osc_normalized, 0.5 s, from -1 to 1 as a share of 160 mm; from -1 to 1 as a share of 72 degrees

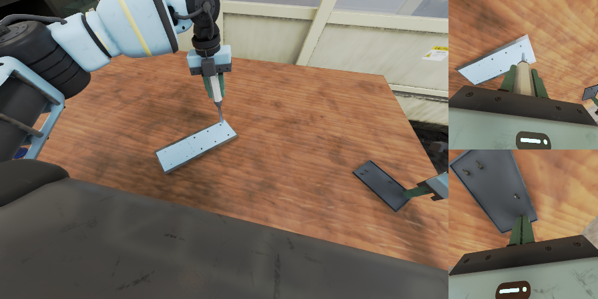R 446 -507 787, 0 0 -100, 52 -85 0, 2. L 588 130 933, -4 -14 -99, 17 -98 13, 30. Base. Camera 198 15 1243, 51 12 -85, 22 -97 0

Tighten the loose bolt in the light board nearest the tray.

[0.000, 0.000, 0.000, 0.000, 0.000, 0.000, 1.00, 0.018, -0.040, -0.069, 0.083, -0.019, -0.001, 0.74, 0.000, 0.000, 0.000]
